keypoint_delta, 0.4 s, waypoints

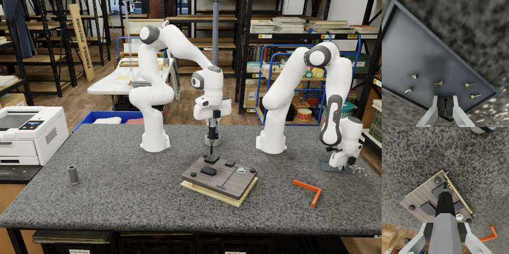R 112 615 1322, 0 100 -1, 92 0 40, 32. L 816 863 1280, 0 100 0, 87 0 49, 2. Camera 879, 0 44 90, 100 0 0

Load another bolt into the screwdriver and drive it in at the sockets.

R500498500509500504491500496 L500500500504500502496500498
